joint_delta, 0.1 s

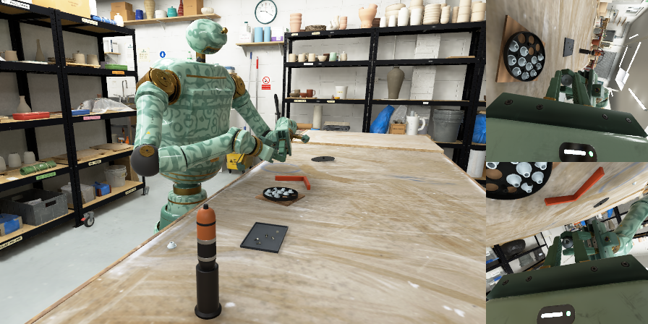R joints 43 41 -56 122 72 -40 9, 448 -3 140, 31 87 -39, -90 40 17, 22. L joints 31 32 -38 121 -131 57 43, 454 11 146, 32 -86 -39, -1 -41 91, 22. Torso joints 268. Base. Camera 919 -1040 385, -50 83 -23, 86 52 0

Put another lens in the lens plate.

R500500500500500501500495 L500499500501498501502515 B500500500
